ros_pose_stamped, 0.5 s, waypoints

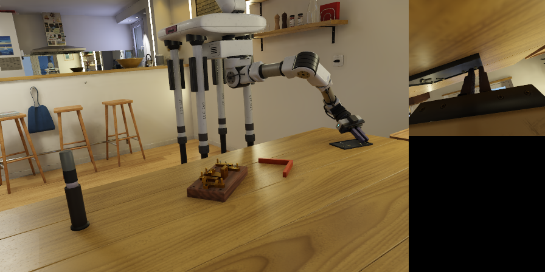R 706 315 20, 81 -17 -56, 27 96 10, 10. Base. Camera 1423 -922 399, -84 49 -24, 52 85 -7
pose: {position: {x: 0.7058, y: 0.3153, z: 0.0199}, orientation: {x: 0.146, y: 0.871, z: -0.018, w: 0.468}}
gripper: {position: 0.0102}
base: {forward: 0.0000, left: 0.0000, turn_left: 0.000}

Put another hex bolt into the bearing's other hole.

pose: {position: {x: 0.7057, y: 0.3153, z: 0.0202}, orientation: {x: 0.145, y: 0.872, z: -0.018, w: 0.468}}
gripper: {position: 0.0034}
base: {forward: -0.0001, left: -0.0002, turn_left: 0.000}
